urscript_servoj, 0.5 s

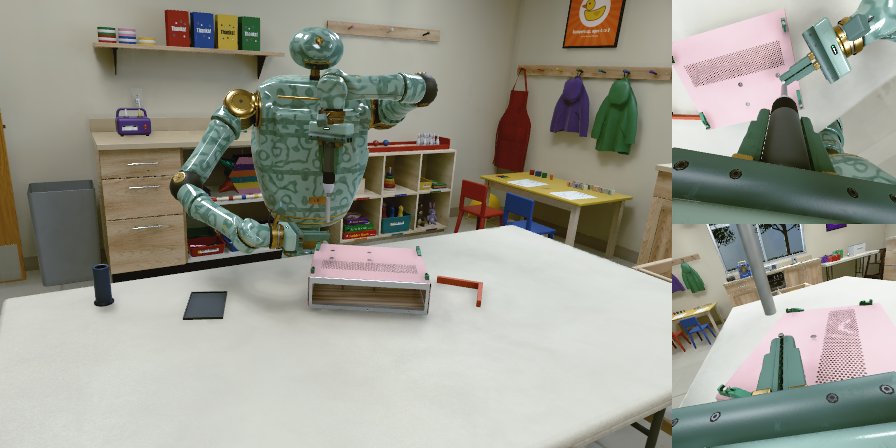R joints 41 38 -59 83 -53 64 -120, 446 -53 160, -4 100 -6, 100 4 0, 2. L joints 114 5 -94 86 141 -107 70, 439 -43 346, 1 0 -100, -71 -70 -1, 33. Torso joints 343. Base. Camera 1702 -395 600, -92 27 -30, 27 96 4
servoj([0.7087, 0.6610, -1.0216, 1.4548, -0.9239, 1.1146, -2.0978]) # right
rq_move(251) # right
servoj([1.9848, 0.0809, -1.6424, 1.5048, 2.4538, -1.8671, 1.2152]) # left
rq_move(179) # left
set_torso([0.343])
set_base([0.000, 0.000, 0.0000])

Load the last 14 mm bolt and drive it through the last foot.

rq_move(247) # right
servoj([1.9419, 0.0802, -1.6573, 1.5166, 2.3963, -1.8341, 1.2099]) # left
rq_move(255) # left
set_base([0.000, 0.000, -0.0007])
